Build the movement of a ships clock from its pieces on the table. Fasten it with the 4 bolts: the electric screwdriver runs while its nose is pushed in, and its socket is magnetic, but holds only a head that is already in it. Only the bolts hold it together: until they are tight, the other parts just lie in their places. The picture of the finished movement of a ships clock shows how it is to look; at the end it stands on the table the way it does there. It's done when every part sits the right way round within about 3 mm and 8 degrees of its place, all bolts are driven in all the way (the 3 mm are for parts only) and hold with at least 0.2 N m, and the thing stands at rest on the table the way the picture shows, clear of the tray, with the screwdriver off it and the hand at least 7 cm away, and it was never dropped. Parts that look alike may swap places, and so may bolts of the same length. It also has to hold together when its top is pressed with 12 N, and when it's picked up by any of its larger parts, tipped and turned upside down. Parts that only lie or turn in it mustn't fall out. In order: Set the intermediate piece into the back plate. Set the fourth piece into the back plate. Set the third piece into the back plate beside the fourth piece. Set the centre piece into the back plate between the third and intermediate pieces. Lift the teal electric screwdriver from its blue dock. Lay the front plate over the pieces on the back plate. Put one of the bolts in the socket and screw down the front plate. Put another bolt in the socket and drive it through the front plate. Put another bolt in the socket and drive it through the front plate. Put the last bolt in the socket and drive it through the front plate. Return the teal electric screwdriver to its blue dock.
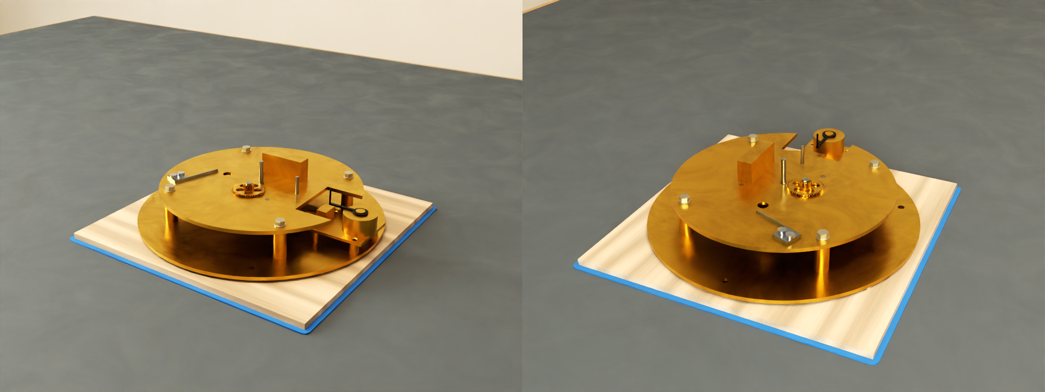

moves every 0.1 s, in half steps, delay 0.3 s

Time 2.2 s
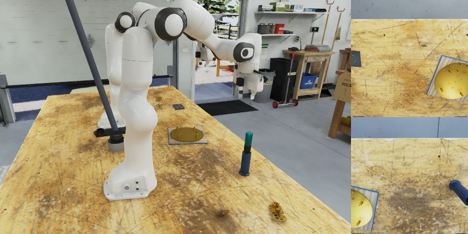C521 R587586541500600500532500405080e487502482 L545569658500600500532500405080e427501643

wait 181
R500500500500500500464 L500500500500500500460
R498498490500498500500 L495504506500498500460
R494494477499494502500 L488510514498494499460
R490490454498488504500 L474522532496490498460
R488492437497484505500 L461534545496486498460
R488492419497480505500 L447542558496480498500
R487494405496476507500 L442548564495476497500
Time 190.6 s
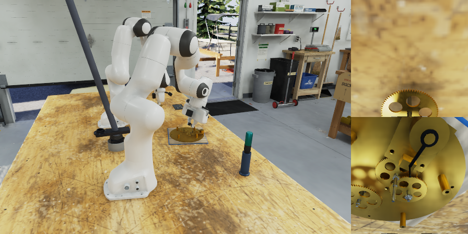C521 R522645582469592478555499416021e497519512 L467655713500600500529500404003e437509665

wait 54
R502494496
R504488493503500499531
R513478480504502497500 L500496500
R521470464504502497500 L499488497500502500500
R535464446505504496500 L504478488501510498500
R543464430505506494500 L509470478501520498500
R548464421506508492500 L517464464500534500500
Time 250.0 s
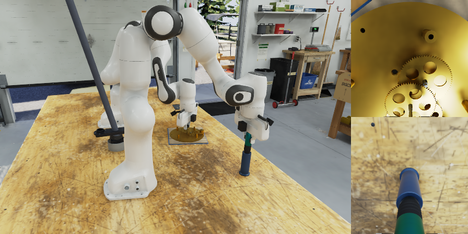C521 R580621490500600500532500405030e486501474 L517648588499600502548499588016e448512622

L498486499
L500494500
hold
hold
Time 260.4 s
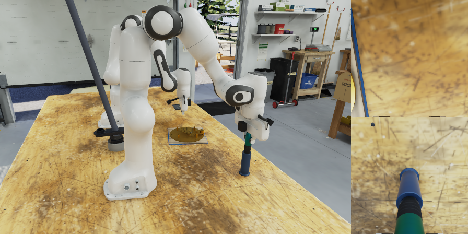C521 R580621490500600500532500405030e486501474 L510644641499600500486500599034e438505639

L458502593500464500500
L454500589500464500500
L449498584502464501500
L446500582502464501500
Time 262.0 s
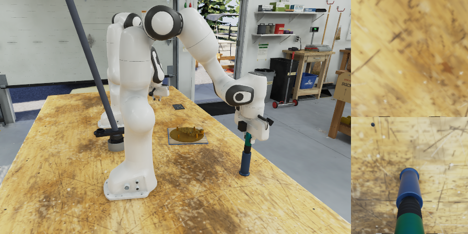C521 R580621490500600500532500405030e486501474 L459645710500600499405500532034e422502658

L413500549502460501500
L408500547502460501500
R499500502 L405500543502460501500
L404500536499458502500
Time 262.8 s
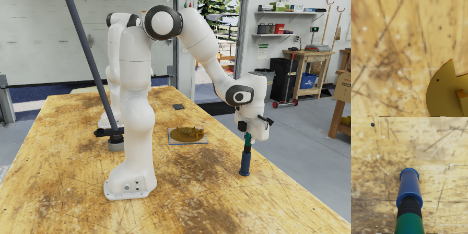C521 R580621490501600500532500405030e486501474 L420645729501600499404500472034e417502664

L454520510499480502500
L477518506500490500500
L492516503502496501500
L499510502
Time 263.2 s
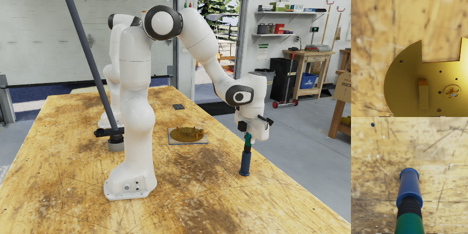C521 R580621490501600500532500405030e486501474 L406648733500600499412500452034e419505670

hold
L500500500
hold
hold
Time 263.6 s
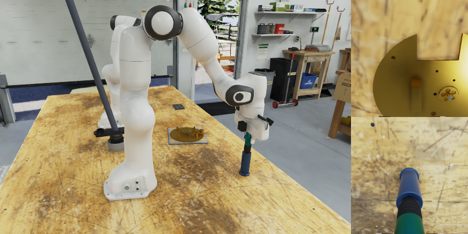C521 R580621490501600500532500405030e486501474 L404650733500600500413500450034e421507673

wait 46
L500502500
L498508499
L495516497
L492524498500498500500
L492530498
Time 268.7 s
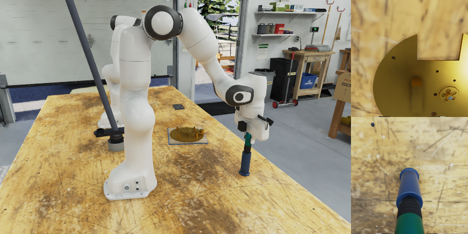C521 R580621490501600500532500405030e486501474 L404651733500600500413500450034e421507674

L493532496500498500500
L494528499
L496522498
L498516499
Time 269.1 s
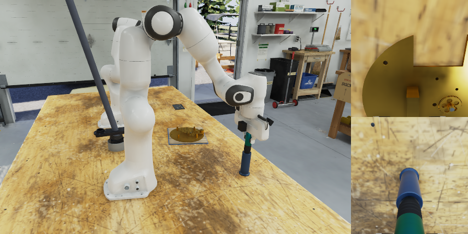C521 R580621490501600500532500405030e486501474 L403657733500600500414500449034e423511680

L500510500
L500506500
Le511504501
L500502500
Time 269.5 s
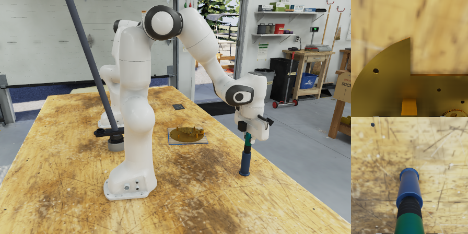C521 R580621490501600500532500405030e486501474 L402661732500600500414500449034e423513685

hold
hold
L500500500501500503466
hold
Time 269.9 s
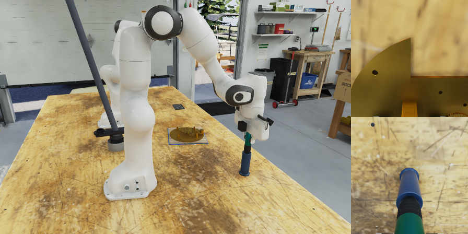C521 R580621490501600500532500405030e486501474 L402661732500600500414500449034e424514685

L501500498500500500500
hold
L500500500
hold
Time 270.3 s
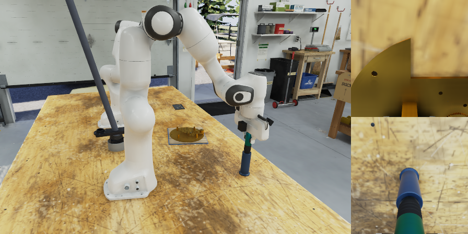C521 R580621490501600500532500405030e486501474 L402661733499600501414500449011e425514685

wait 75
L500498500
L500494500
L500486500
L499476502
L499468502
L499470502
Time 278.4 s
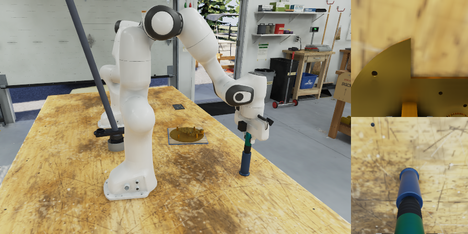C521 R580621490501600500532500405030e486501474 L402661732500600501414500449011e424513684

L500478500
hold
L500494500
L498498499499500502500
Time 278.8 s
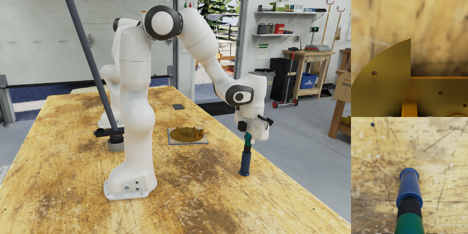C521 R580621490501600500532500405030e486501474 L402656733500600501414500449011e423510678

hold
L500498500
hold
hold
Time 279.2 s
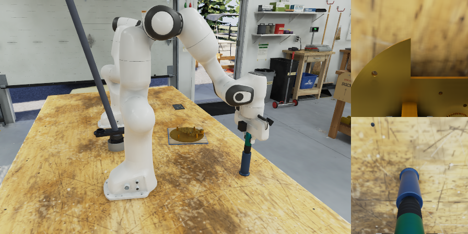C521 R580621490501600500532500405030e486501474 L402655732500600500414500449011e423509678

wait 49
L500494500
L500488500
L507478499500498500500
L522472496500496500500
L541470490499494502500
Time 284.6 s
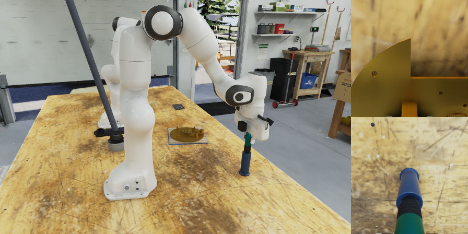C521 R580621490501600500532500405030e486501474 L402654732500600500414500449011e423509677

L562472485499492502500
L580476481498488499500
L595482478499486497500
L600486473499486497500
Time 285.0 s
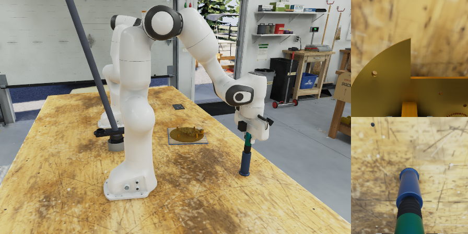C521 R580621490501600500532500405030e486501474 L409649731499600500416499445011e421505668

L601486472498486499500
L597484465496486498500
L594480459498486499500
L591478455498486499500
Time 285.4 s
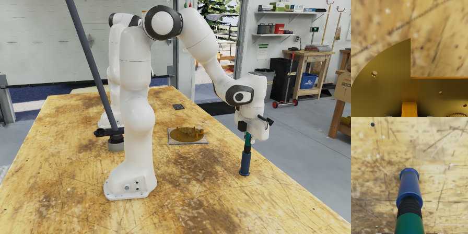C521 R580621490501600500532500405030e486501474 L429646726501600499423500436011e420502661

L591476455498486499500
L590476453498486499500
L587480451498488499500
L583486444496488500500
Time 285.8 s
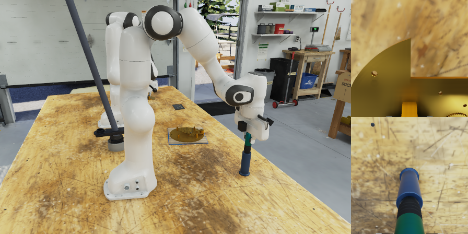C521 R580621490501600500532500405030e486501474 L449642717501600498431499428011e415500657

L584486435497486501500
L583484428497486501500
L580484425497488501500
L577486425497488501500
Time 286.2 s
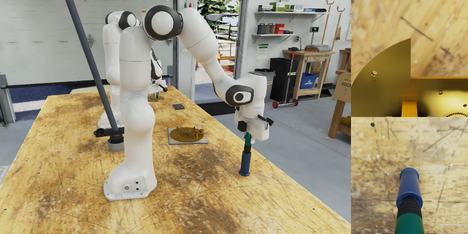C521 R580621490501600500532500405030e486501474 L467639705501600497439498421011e415500655

L576488425499486502500
L572490423499486502500
L566492417497488501500
L559492413497488501500
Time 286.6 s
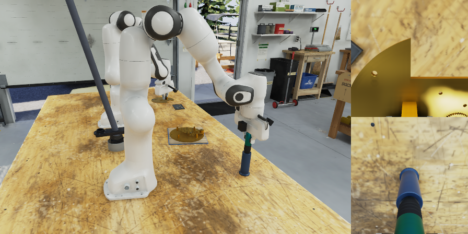C521 R580621490501600500532500405030e486501474 L484637689500600496448497414011e419500651

L554494413499486502500
L552494414499486502500
L550496413499488502500
L550498409499488502500
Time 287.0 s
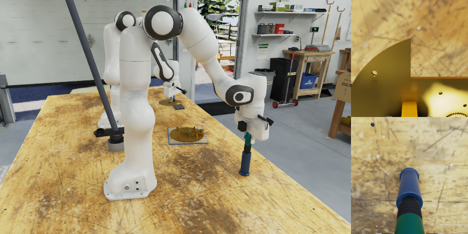C521 R580621490501600500532500405030e486501474 L497636671500600496458496409011e424500646

L547502405499486502500
L541502404500486500500
L531504401500486500500
L526506399500488500500
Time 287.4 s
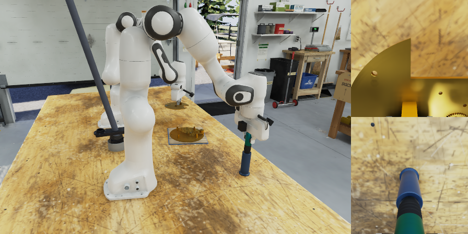C521 R580621490501600500532500405030e486501474 L508636652499600497469496405011e430502640

L524508398499488502500
L524508398499486502500e525514457
L522508394500486500500
L515510393500486500500
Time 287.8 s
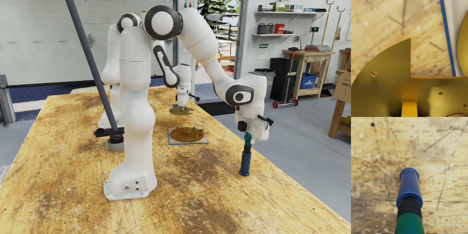C521 R580621490501600500532500405030e486501474 L515638631499600498479498402011e436504633

L509510396500486500500
L506510399500486500500
L504508398499486497500
L503506404499486497500
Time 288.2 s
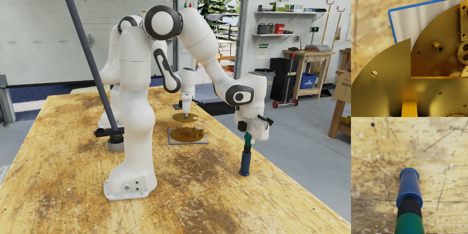C521 R580621490501600500532500405030e486501474 L518641608498600499491498400011e440507624

L503506413500488500500
L502504431500492500500
L500502453498494499500
L501500473
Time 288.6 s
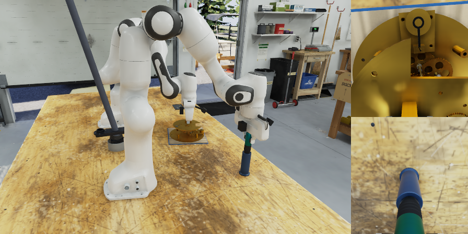C521 R580621490501600500532500405030e486501474 L519643587499600500502500400011e443511615

hold
hold
hold
L500496500
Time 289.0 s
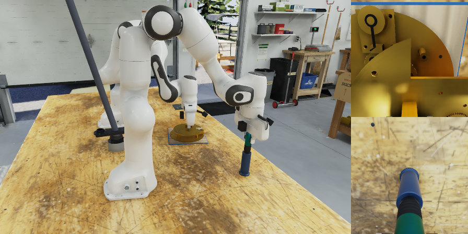C521 R580621490501600500532500405030e486501474 L519644578500600500506500400011e443513612

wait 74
L500496504
L498496512
L499498529
L498500542
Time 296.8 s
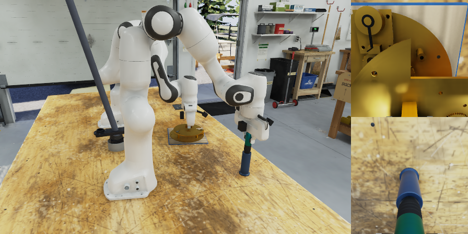C521 R580621490501600500532500405030e486501474 L519644579500600500506500400011e443513612

L500500552
L497500553
L498500546500498500500
L498500535
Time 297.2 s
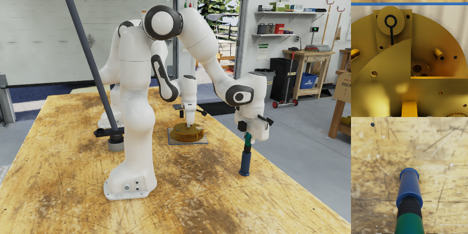C521 R580621490501600500532500405030e486501474 L519645587500600499506499400011e443511615

L498500521
hold
L499498502
L500498500
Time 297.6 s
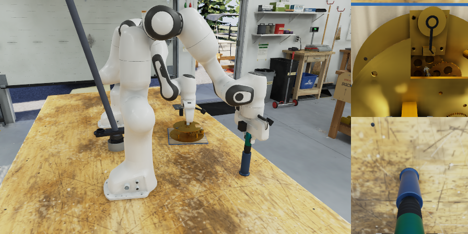C521 R580621490501600500532500405030e486501474 L518646595500600500506500400011e443511618

L500500500
L500500500
L501500498
L501502498
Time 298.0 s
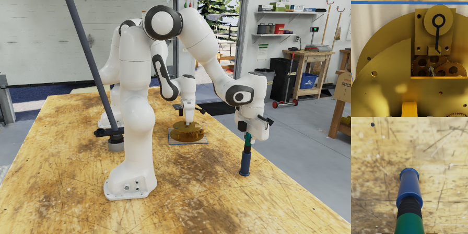C521 R580621490501600500532500405030e486501474 L518646595500600500507500400011e444511618

hold
L499500502
L500500500
hold
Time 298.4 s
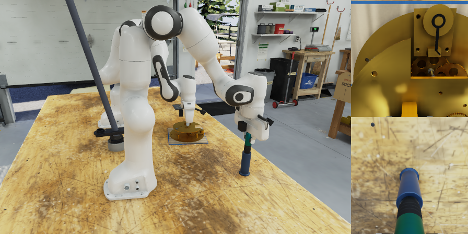C521 R580621490501600500532500405030e486501474 L518647595500600500507500400011e444511617

L501498498
hold
hold
hold
hold
